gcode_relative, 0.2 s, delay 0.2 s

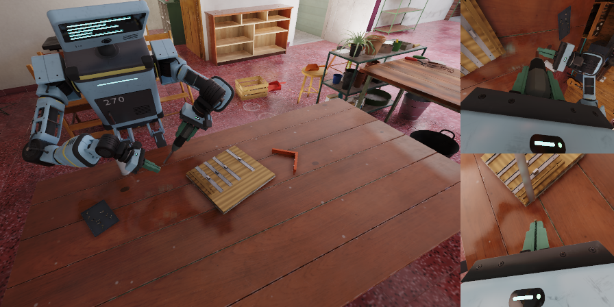R 518 51 104, 18 67 -72, 97 -25 0, 2. L 556 186 264, -15 -59 -79, -20 -77 61, 34. Base. Camera 1260 88 766, -70 29 -66, 40 91 -3

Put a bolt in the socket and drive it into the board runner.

T1 G91 G1 X4.1 Y7.8 Z9.5 A0.0 B0.0 C0.0 S0.4
T2 G91 G1 X0.0 Y0.0 Z0.0 A0.0 B0.0 C0.0 S0.0
